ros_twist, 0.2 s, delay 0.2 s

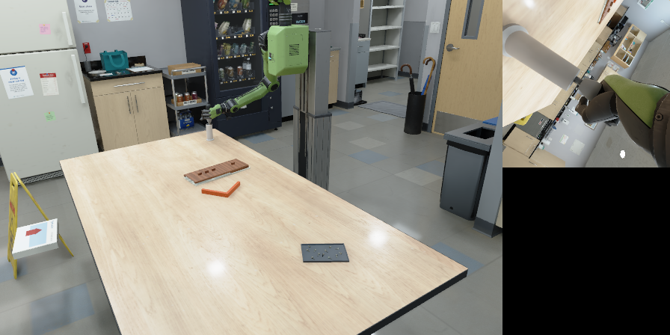R 470 -352 156, 89 -45 -7, 45 89 -4, 0, tips 35 62 103, 20 36 71, 6 36 70, -9 32 65. Base. Camera 938 1905 778, -30 -87 -40, -94 35 -4

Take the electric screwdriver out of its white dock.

twist: {linear: {x: 0.009, y: 0.017, z: 0.130}, angular: {x: -0.01, y: -0.01, z: 0.31}}
gripper: {position: 0.000}
thumb: {thumb_x: 0.000, thumb_y: 0.000, thumb_z: 0.000}
index: {index_x: 0.000, index_y: 0.000, index_z: 0.000}
middle: {middle_x: 0.000, middle_y: 0.000, middle_z: 0.000}
ring: {ring_x: 0.000, ring_y: 0.000, ring_z: 0.000}
cmd_vel: {linear: {x: 0.000, y: 0.000}, angular: {z: 0.00}}
